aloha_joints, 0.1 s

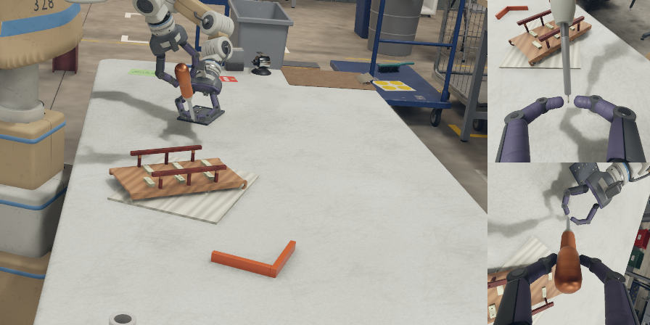R joints 97 10 -90 95 -62 -7 132, 432 28 216, 25 45 -86, 68 56 48, 29, tips 0 -24 145, 0 22 145. L joints 62 40 -78 74 -52 25 121, 430 147 72, 0 -77 -64, -100 0 0, 14, tips 0 16 130, 0 -15 131. Torso joints 500. Base. Camera 999 -1784 739, -20 91 -36, 96 25 9
[1.079, 0.693, -1.359, 1.298, -0.899, 0.429, 2.113, 0.11, 0.000, 0.016, 0.130, 0.000, -0.015, 0.131, 1.686, 0.183, -1.578, 1.662, -1.081, -0.129, 2.305, 0.23, 0.000, -0.024, 0.145, 0.000, 0.022, 0.145, 0.500, 0.000, 0.000, 0.000]

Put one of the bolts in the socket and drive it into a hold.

[1.079, 0.693, -1.359, 1.298, -0.899, 0.429, 2.113, 0.11, 0.000, 0.015, 0.130, 0.000, -0.015, 0.130, 1.686, 0.185, -1.577, 1.664, -1.081, -0.129, 2.306, 0.11, 0.000, 0.000, 0.135, 0.000, -0.011, 0.130, 0.500, 0.000, 0.000, 0.000]
